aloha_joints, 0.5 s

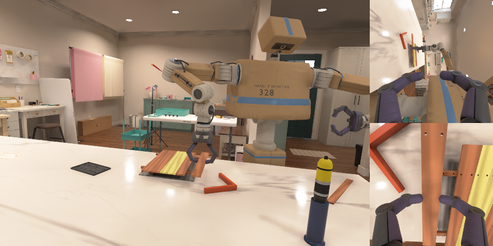R joints 97 68 -124 117 -63 -11 -117, 284 -415 57, 1 0 -100, -30 -95 0, 29, tips 0 -24 130, 0 22 130. L joints 73 69 -112 113 12 46 -121, 308 144 261, 0 -100 0, 0 0 100, 30, tips 0 24 130, 0 -23 131. Torso joints 503. Base. Camera 1193 -591 378, -98 11 -16, 10 99 4
[1.267, 1.197, -1.959, 1.974, 0.201, 0.808, -2.116, 0.24, 0.000, 0.024, 0.130, 0.000, -0.023, 0.131, 1.699, 1.189, -2.163, 2.039, -1.104, -0.185, -2.041, 0.23, 0.000, -0.024, 0.130, 0.000, 0.022, 0.130, 0.503, 0.000, 0.000, 0.000]

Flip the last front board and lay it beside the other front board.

[1.276, 1.205, -1.955, 1.985, 0.194, 0.804, -2.110, 0.24, 0.000, 0.024, 0.130, 0.000, -0.023, 0.131, 1.658, 1.267, -2.162, 2.171, -1.161, -0.300, -1.987, 0.11, 0.000, -0.018, 0.127, 0.000, 0.015, 0.127, 0.499, 0.000, 0.000, 0.000]
